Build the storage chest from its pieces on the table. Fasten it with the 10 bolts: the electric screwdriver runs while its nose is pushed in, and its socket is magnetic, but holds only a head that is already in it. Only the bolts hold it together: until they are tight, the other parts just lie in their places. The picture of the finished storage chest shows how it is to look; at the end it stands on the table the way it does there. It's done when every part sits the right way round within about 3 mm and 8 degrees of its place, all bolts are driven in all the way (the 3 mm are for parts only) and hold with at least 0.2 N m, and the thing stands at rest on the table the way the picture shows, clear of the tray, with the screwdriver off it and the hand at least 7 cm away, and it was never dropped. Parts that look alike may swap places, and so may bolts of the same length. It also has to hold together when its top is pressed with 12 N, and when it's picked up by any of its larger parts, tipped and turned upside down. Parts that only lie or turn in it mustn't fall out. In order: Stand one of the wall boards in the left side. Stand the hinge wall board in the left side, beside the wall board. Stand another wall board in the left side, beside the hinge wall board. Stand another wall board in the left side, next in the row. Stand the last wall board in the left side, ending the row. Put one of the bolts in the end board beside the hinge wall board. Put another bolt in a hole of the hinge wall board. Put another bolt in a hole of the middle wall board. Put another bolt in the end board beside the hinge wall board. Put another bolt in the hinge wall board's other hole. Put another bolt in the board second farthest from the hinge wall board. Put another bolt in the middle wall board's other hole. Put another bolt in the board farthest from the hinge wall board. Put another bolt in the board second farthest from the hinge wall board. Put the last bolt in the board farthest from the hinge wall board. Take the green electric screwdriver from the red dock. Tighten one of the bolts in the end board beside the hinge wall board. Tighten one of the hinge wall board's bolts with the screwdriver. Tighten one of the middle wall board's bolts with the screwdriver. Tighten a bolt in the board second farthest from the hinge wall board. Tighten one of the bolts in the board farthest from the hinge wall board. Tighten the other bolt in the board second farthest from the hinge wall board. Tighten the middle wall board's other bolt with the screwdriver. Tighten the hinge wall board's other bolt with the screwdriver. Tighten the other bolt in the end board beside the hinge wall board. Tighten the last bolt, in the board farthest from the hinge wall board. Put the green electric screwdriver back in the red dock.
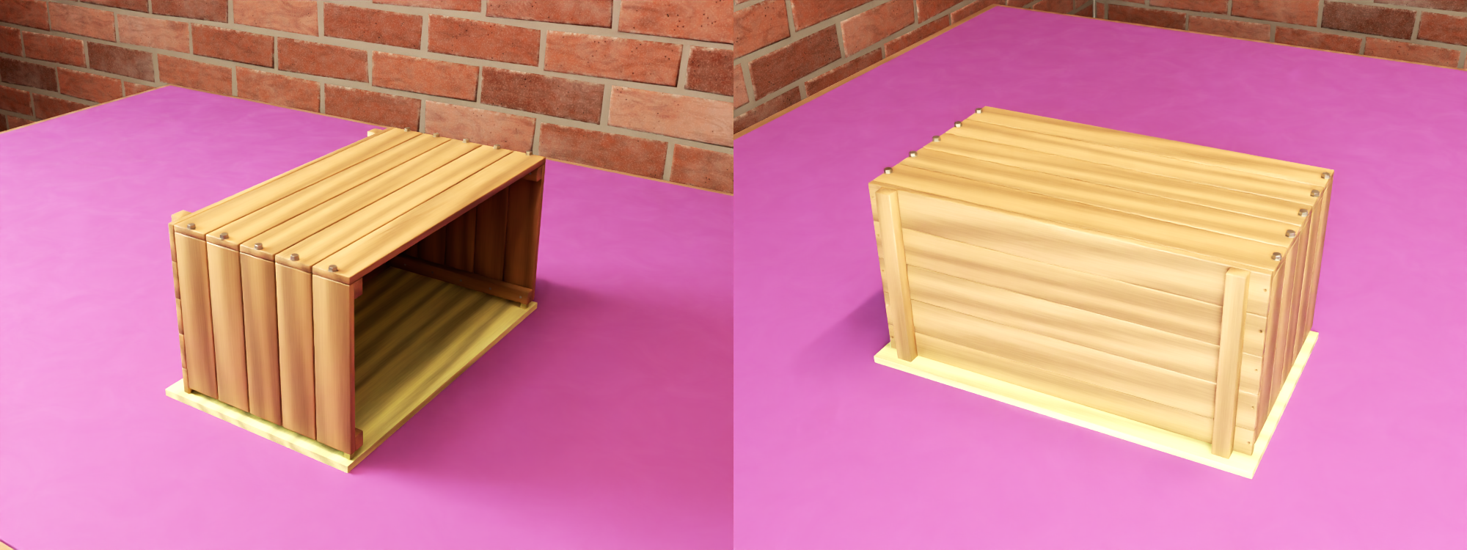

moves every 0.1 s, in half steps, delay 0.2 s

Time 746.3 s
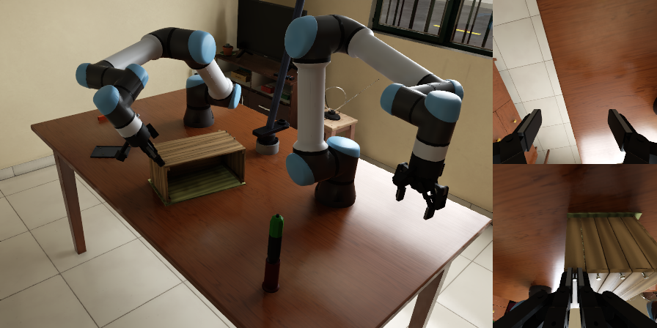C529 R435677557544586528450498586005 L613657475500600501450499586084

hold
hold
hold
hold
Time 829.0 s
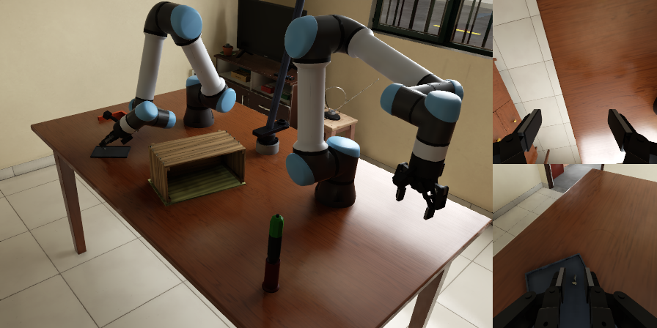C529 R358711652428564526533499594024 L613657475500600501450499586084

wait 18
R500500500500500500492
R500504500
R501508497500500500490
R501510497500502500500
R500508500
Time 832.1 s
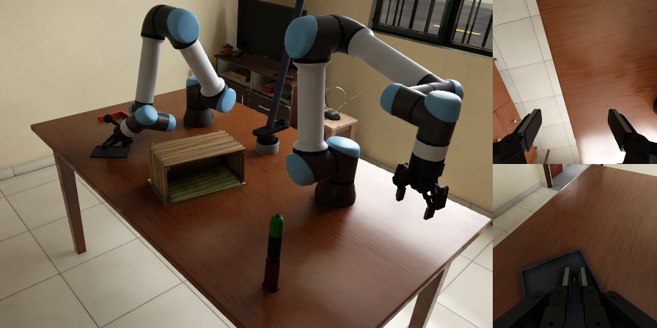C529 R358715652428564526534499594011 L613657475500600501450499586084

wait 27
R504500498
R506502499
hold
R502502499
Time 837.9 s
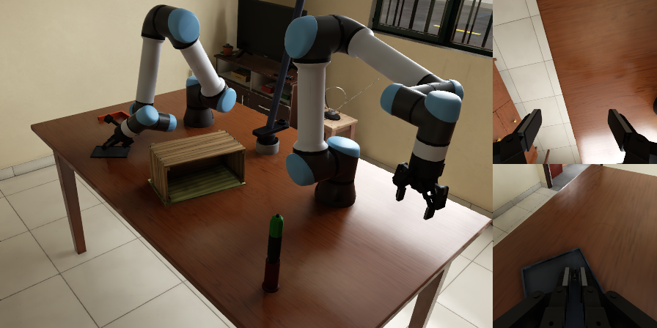C529 R359715651428564526534500594006 L613657475500600501450499586084

R500502500500500500493
hold
hold
hold
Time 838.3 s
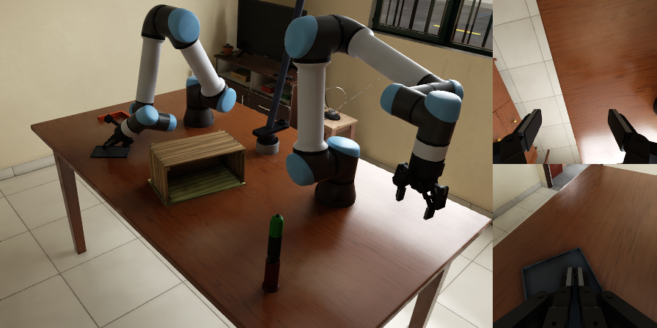C529 R359715651428564526534500594004 L613657475500600501450499586084

hold
hold
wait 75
R500498500
R500490500
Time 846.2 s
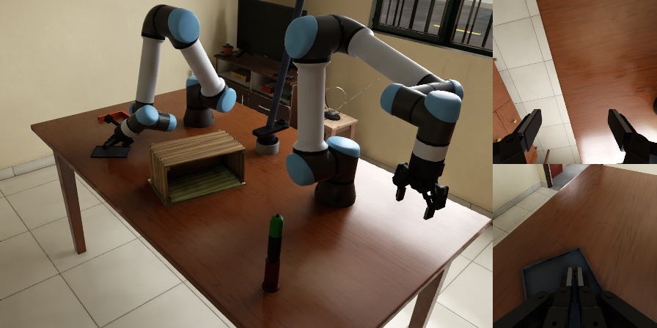C529 R359715651428564526534500594004 L613657475500600501450499586084

R502476499
R506456499497502499500
R515442499493508499500
R497518499502498499500
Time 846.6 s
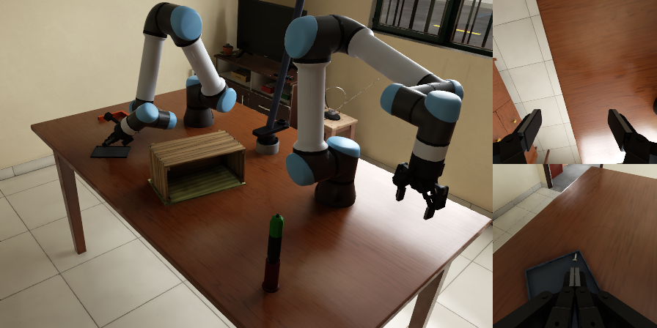C529 R359711651428565526534500594000 L613657475500600501450499586084

hold
R493528504503498501500
hold
R501502502
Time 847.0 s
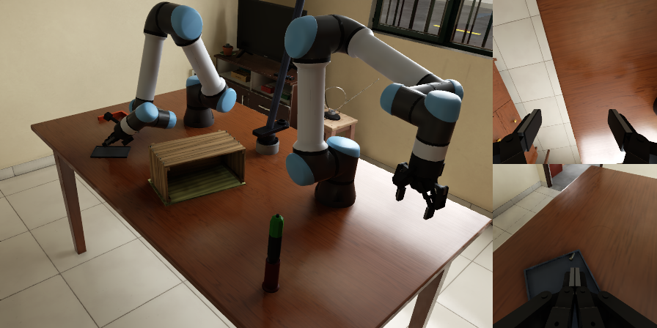C529 R359711651428565526534500594000 L613657475500600501450499586084

hold
R500500500
hold
hold
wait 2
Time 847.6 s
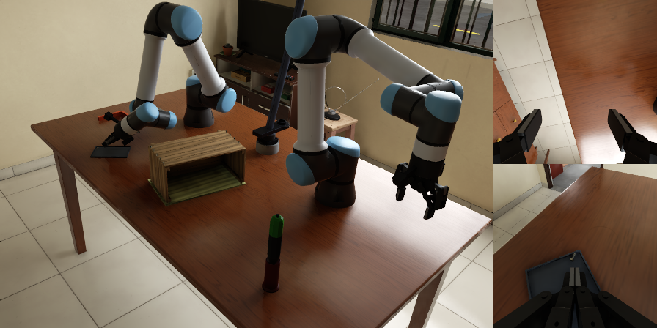C529 R359712651428564526534500594000 L613657475500600501450499586084

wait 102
R500494500500502500500
R498490501499504498514
R494492501497508495507
R487498505495516491508
R480500504493522488500
R477502504492526486508
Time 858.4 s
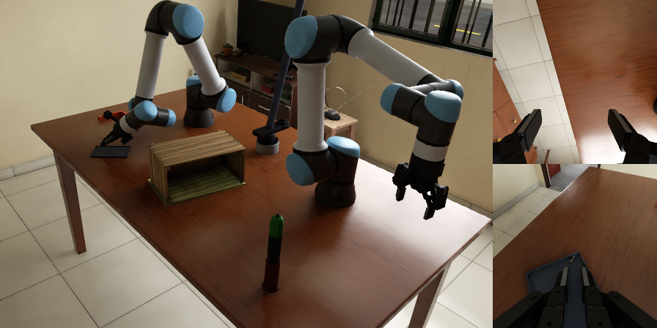C529 R358710652431567528538500592003 L613657475500600501450499586084

R477502504491528484500
R476502506491528484505
R481500506492526486500
R484500504493522488500
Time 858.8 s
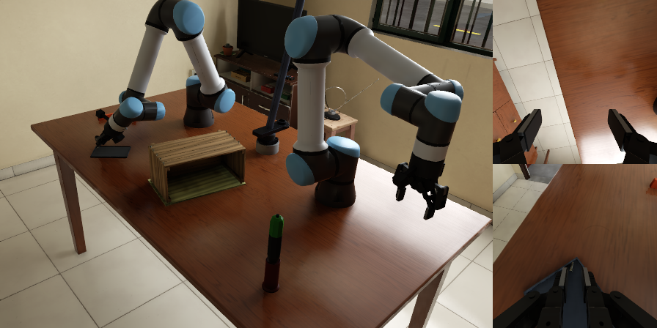C529 R353711653445575537556501583023 L613657475500600501450499586084

R488498502493514492500
R492500502497508495500
R498500501498504496500
R500500500499502498505
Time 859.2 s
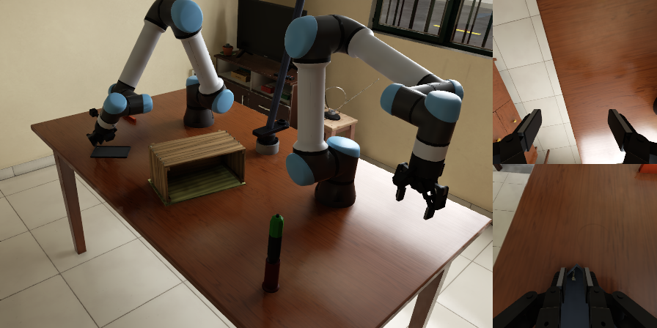C529 R350711654455580541567500574022 L613657475500600501450499586084

R500500500
R500500500500500500495
hold
R500500500
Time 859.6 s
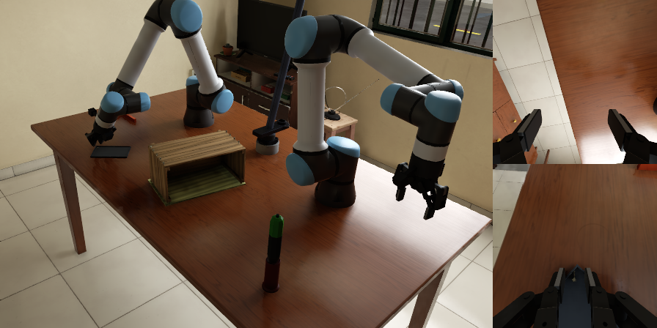C529 R350711654457581541568499573028 L613657475500600501450499586084

hold
hold
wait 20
R498500501500498500493
R496502502
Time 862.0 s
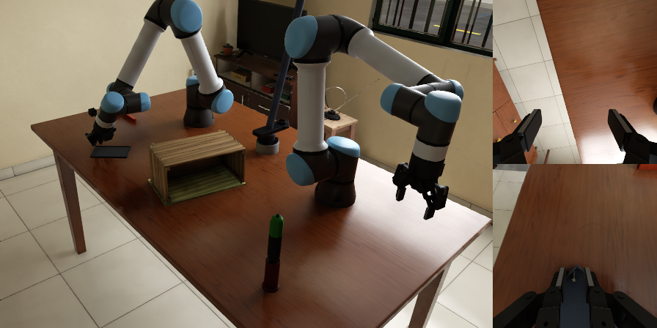C529 R350711654457581541568499573024 L613657475500600501450499586084

R494504506500498500488
R494506506500496500500
R494506506
R495506503498498501500
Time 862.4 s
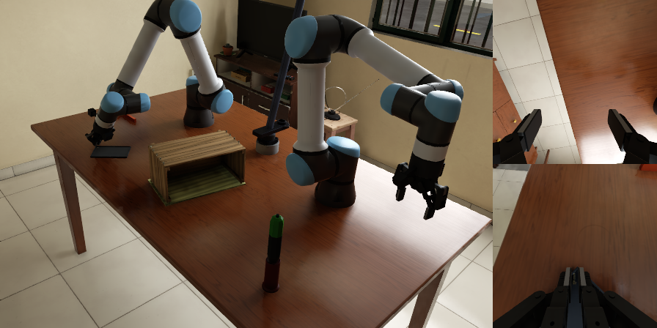C529 R349712655457581540567499575008 L613657475500600501450499586084

R496508502
R497506499
R500506500500500500503
R500504500500500500503
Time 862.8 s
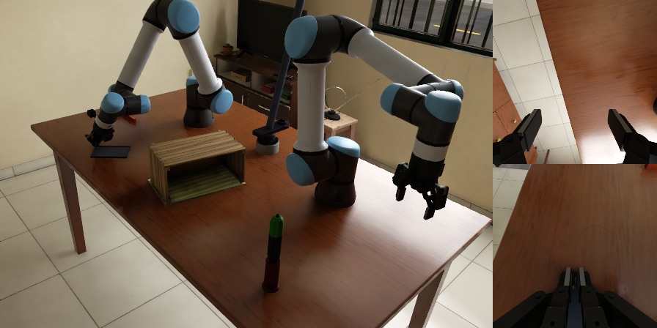C529 R348713655456581539566500575008 L613657475500600501450499586084

R500500500500500500495
hold
hold
hold
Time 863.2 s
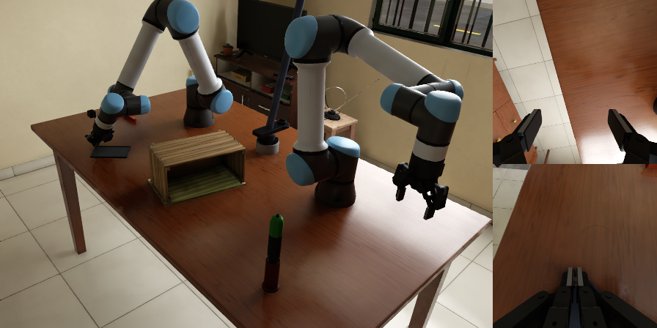C529 R348713655456581539566500575003 L613657475500600501450499586084

hold
hold
hold
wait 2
R502500499
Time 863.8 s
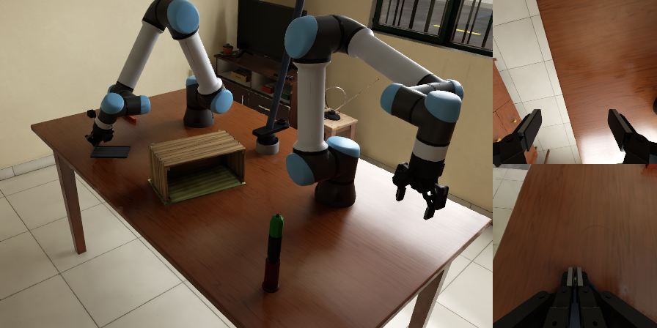C529 R348714655456581539566500575003 L613657475500600501450499586084

R504500498
R506502494
R508502493
R510502492
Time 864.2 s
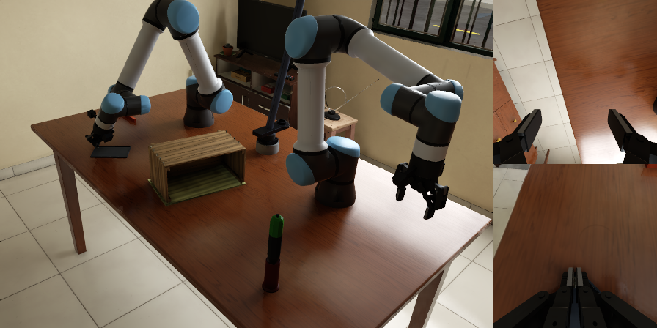C529 R348714655456581539566500575003 L613657475500600501450499586084

R508502493
R508500493
R508500493
R507500492
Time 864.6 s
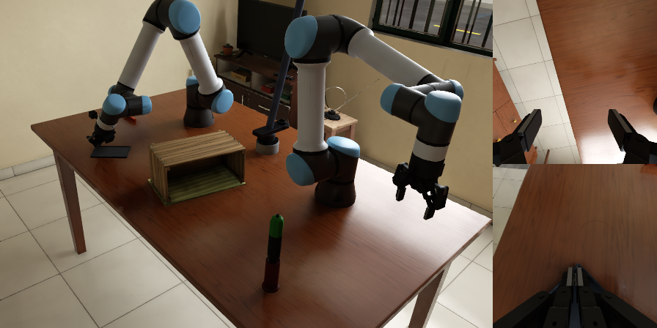C529 R350714653456581539566500575003 L613657475500600501450499586084

R507502492
R510502492
R511502494
R508502493
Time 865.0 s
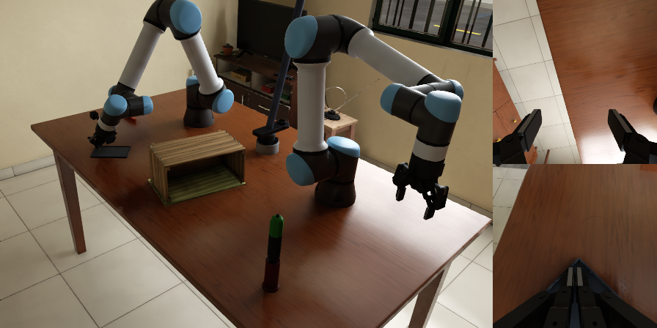C529 R352714651456581539566500575001 L613657475500600501450499586084

R506500494
R506502494
hold
R502500499
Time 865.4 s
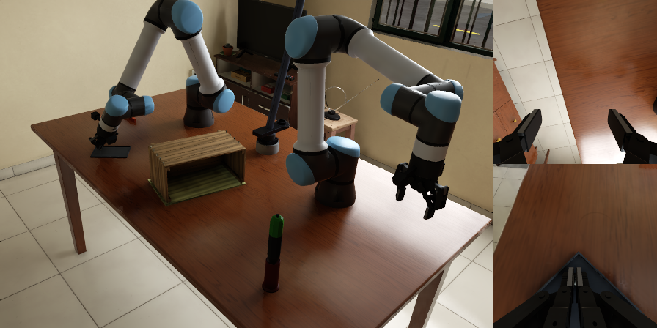C529 R353714650456581539566500575003 L613657475500600501450499586084

hold
hold
hold
hold
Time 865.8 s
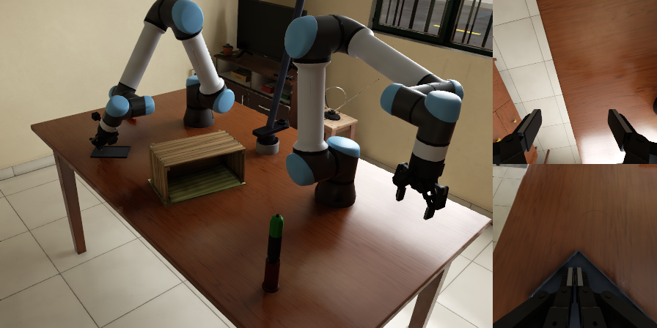C529 R354714650456581539566500575003 L613657475500600501450499586084

R500500500500500500505
R498496501
R496490502500500500517
R500486500
R505486497
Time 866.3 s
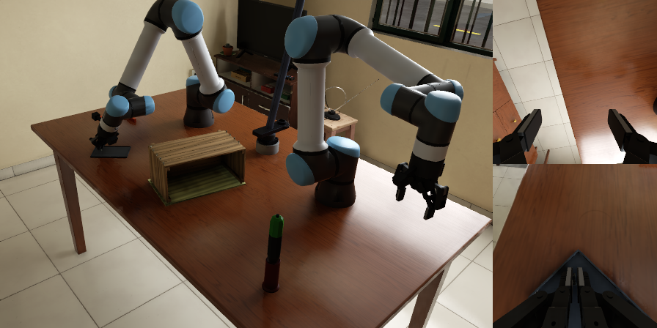C529 R354714650456581539566500575006 L613657475500600501450499586084

R504492495
hold
R500500500
hold
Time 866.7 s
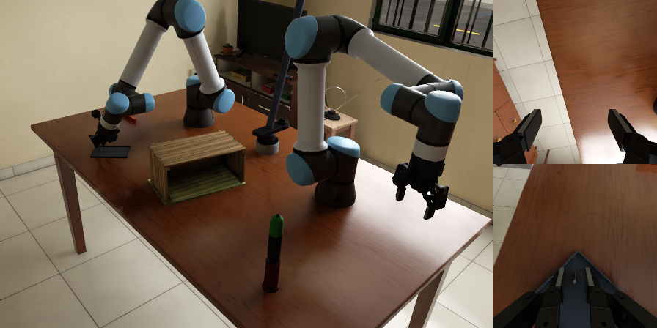C529 R354711649456581539566500575024 L613657475500600501450499586084

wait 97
R500500500503500501500
R502500499505498504500
R504500498508498510500
R504500498512500514500
R503500496516500516500
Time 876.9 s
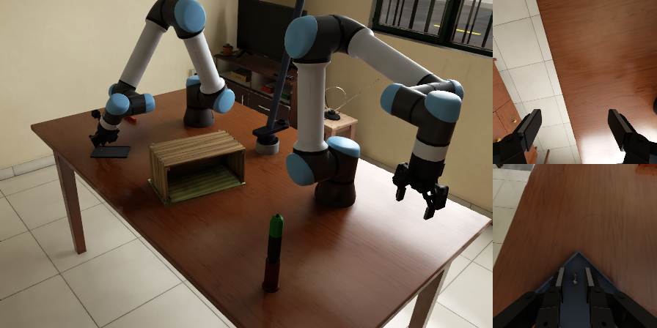C529 R354711649455580540566499576024 L613657475500600501450499586084

R503500496517500518500
R504500498514500517500
R504500498508500511500
R501500497506500506500
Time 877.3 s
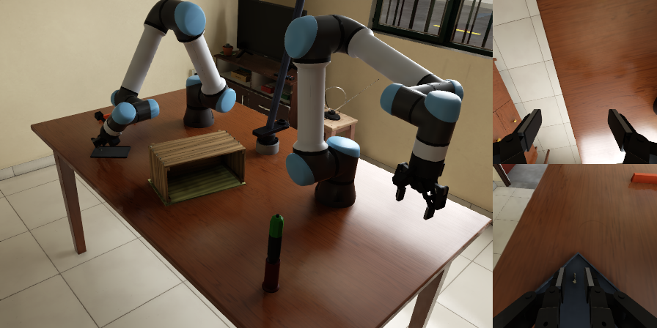C529 R355711649446569548565499576024 L613657475500600501450499586084

R499500498
hold
hold
hold
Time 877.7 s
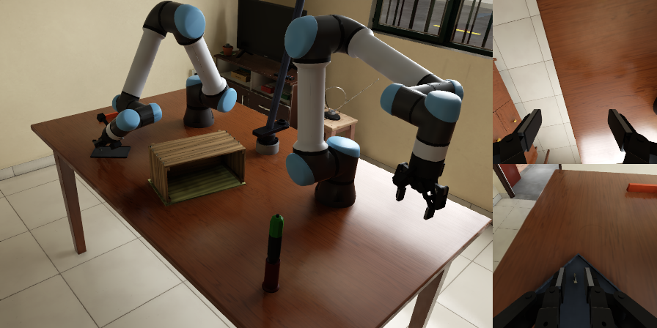C529 R355711648442564551565499576024 L613657475500600501450499586084

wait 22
R500500500500500500491
R498504501
R498508501499500498494
R500510500
R500508500500498500500
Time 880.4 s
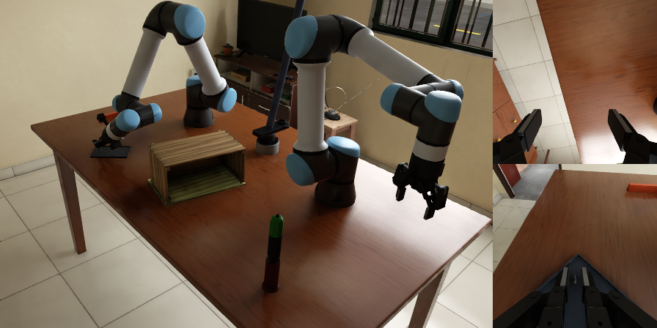C529 R355711649442564551565499576015 L613657475500600501450499586084

R500510500
R500508500
R500506500
R500504500
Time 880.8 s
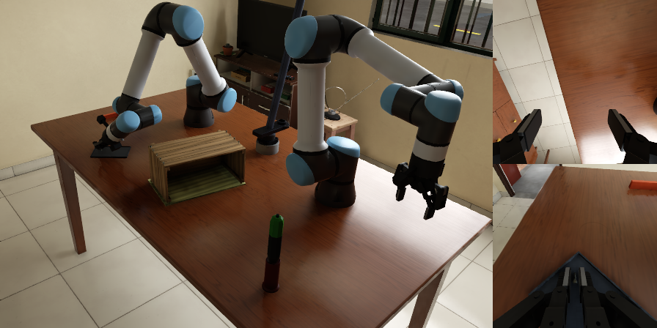C529 R355714649442564550565499576011 L613657475500600501450499586084

R500506500
R500506500
R500506500
R500500500
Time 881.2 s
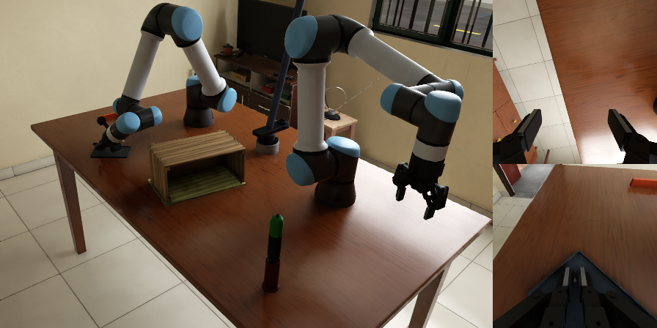C529 R355715649442564550565499576011 L613657475500600501450499586084

hold
hold
hold
hold
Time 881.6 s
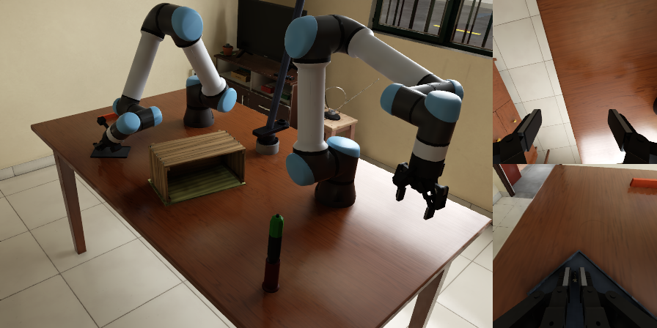C529 R355715649442564550565499576011 L613657475500600501450499586084

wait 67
R500500500500500500503
hold
R500500500500500500488
hold
hold
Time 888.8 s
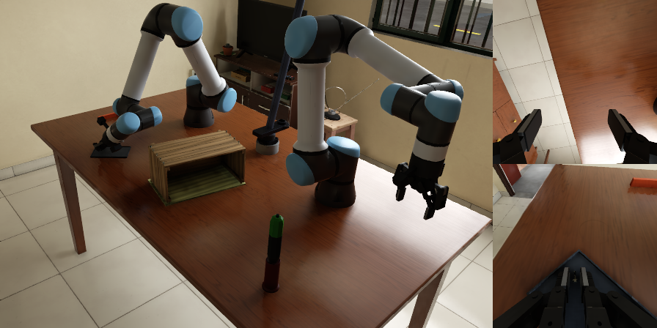C529 R355715649442564550565499576014 L613657475500600501450499586084

hold
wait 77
R500494500
R500486500
R503470501497502499500
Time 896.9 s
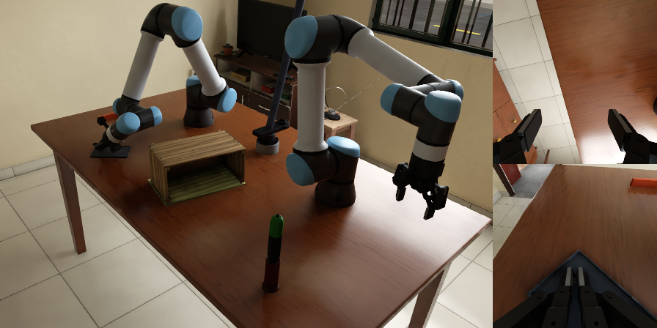C529 R355714649442564550565499576006 L613657475500600501450499586084

R505450502496504500500
R517436498491508500500
R534424491485516501500
R546418484479522500500
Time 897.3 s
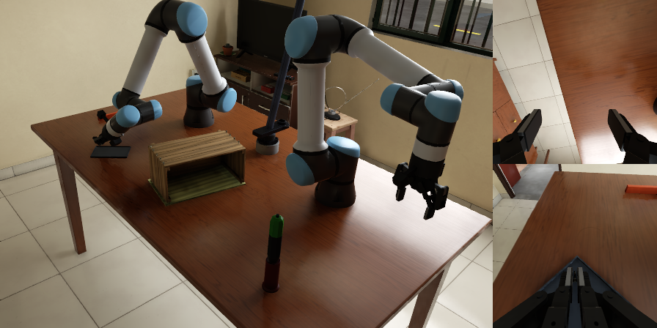C529 R357704649443566549567503574006 L613657475500600501450499586084

R555414479475524500500
R559412479473526501500
R557412480473528501500
R561412478472528499500
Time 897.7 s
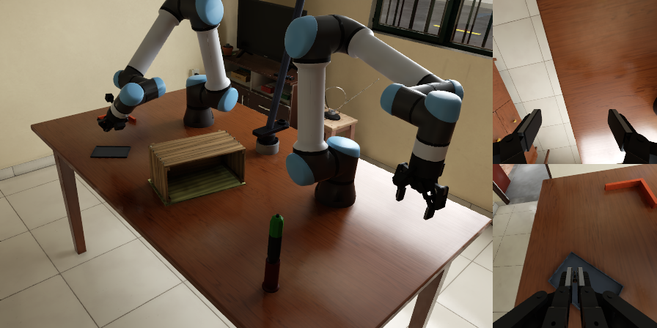C529 R368686645449573546578516560006 L613657475500600501450499586084

R566416475472528499500
R572426474472528499500
R583434473470530500500
R589446472470530500500
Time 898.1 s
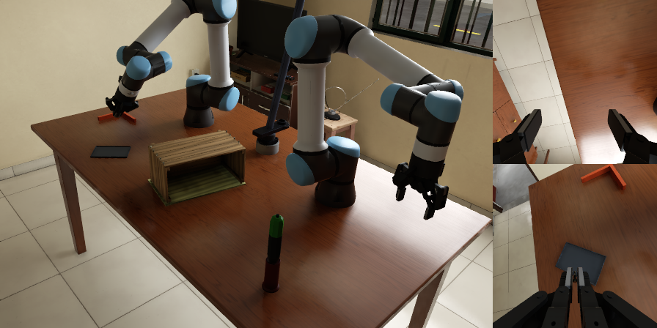C529 R380670640456580540587527542006 L613657475500600501450499586084

R597460472472530499500
R600472470472528499500
R607482466472528499500
R604490466472528499500
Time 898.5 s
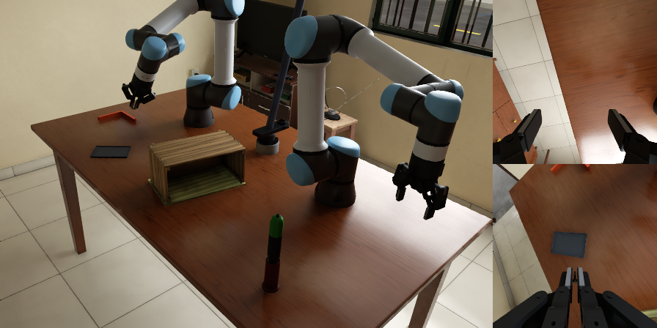C529 R403658633463588529593535512006 L613657475500600501450499586084

R604494466473526501500
R605498467473526501500
R608500464472526499500
R606500465472526499500
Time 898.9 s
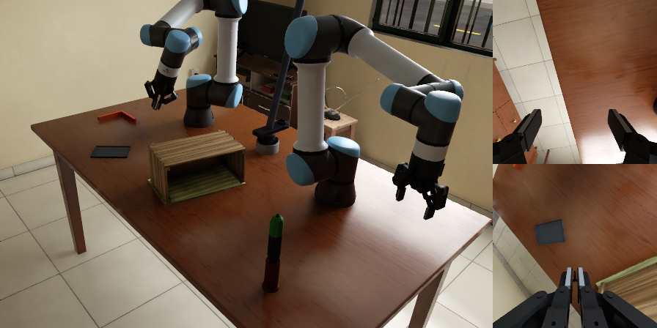C529 R425656626465592518592537486006 L613657475500600501450499586084

R607500466471526502500
R607502466471526502500
R605504463472526499500
R605508463472526499500
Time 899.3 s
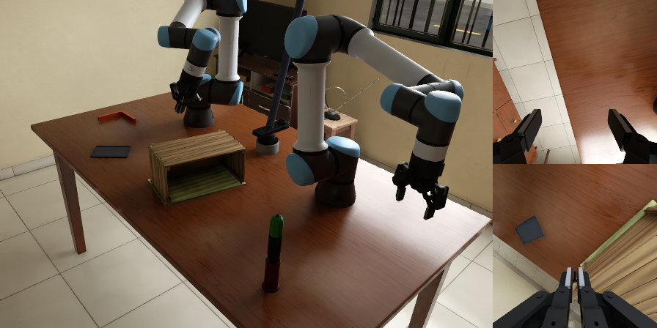C529 R448656619465594505586534461006 L613657475500600501450499586084

R605510463472526499500
R603514464470526500500
R600520466471526502500
R600526466471526502500
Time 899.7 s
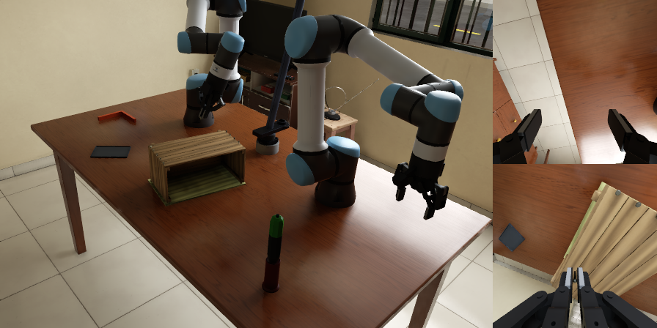C529 R471658611464593493575524439006 L613657475500600501450499586084

R601530463472524499500
R602534465473524501500
R598534467473524501500
R583534473475522500500
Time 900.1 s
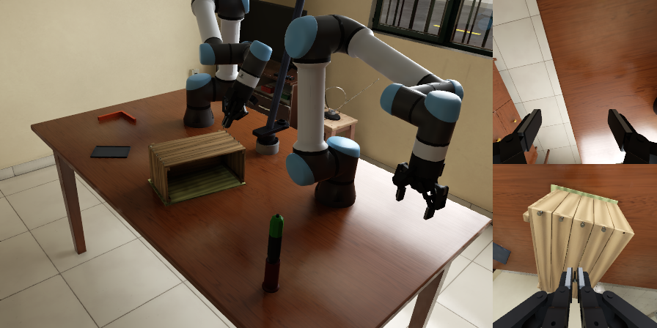C529 R492664604460590482561512422006 L613657475500600501450499586084

R557538483482514501500
R533538489489508501500
R513532495
R503522501
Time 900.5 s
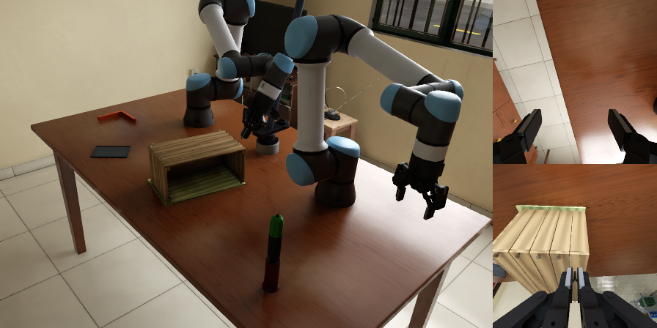C529 R506671600456586475551501414006 L613657475500600501450499586084

R500508500
hold
hold
hold
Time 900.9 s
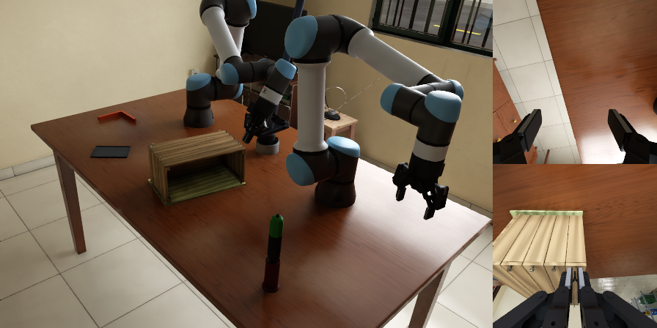C529 R506674600456586475551501414006 L613657475500600501450499586084

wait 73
R500504500
R502506499
R502508499
R502506499
hold
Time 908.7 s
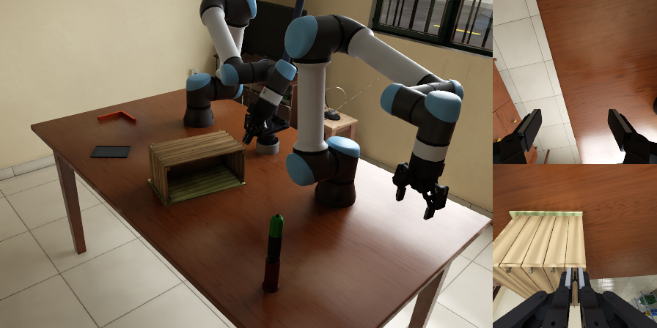C529 R506675599456586475551501414006 L613657475500600501450499586084

R499502498
R500504500
R500506500
R500506500
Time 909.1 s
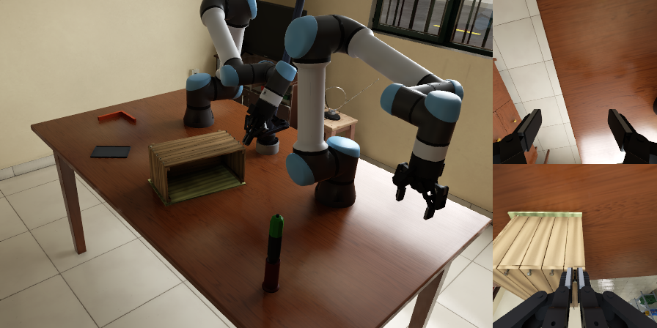C529 R506676599456586475551501414006 L613657475500600501450499586084

R500500500
hold
hold
hold
hold
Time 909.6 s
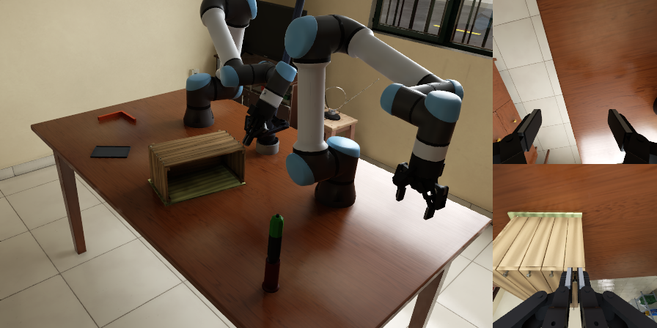C529 R506676599456586475551501414006 L613657475500600501450499586084

hold
hold
hold
hold
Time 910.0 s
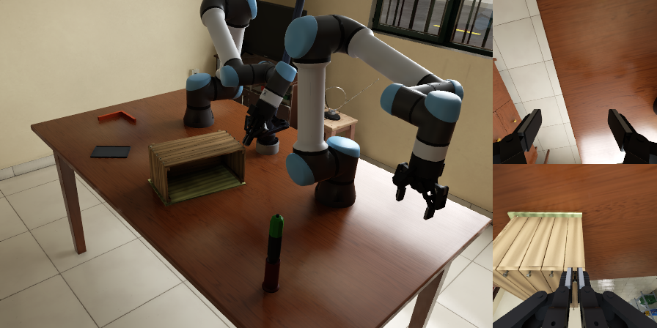C529 R506676599456586475551501414006 L613657475500600501450499586084

hold
hold
hold
hold
hold
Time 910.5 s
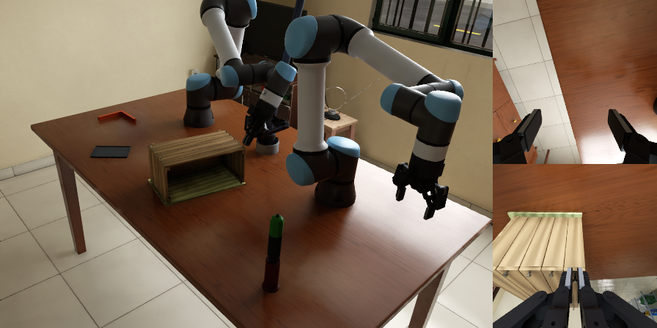C529 R506676599456586475551501414006 L613657475500600501450499586084

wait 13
R500502500
R498502501
R498504501
hold
R499502498
hold
R502502499
R503502501
